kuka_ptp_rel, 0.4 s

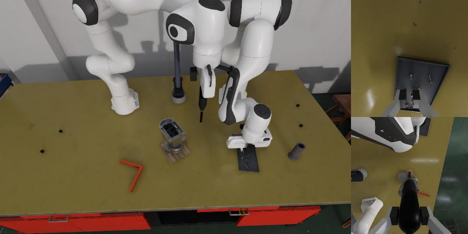R joints 6 4 47 100 -3 78 -37, 423 92 434, 0 0 -100, 100 0 0, 33. L joints 27 16 -16 154 30 11 -17, 450 325 45, 0 -2 -100, -1 100 -2, 9. Camera 969 -6 884, -67 -2 -74, 2 100 -4

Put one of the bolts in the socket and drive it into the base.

R: GRIP(22.7)
L: PTP_REL {A1 -0.17, A2 1.48, A3 0.34, A4 -0.57, A5 0.11, A6 -0.54, A7 -0.34}
L: GRIP(9.7)
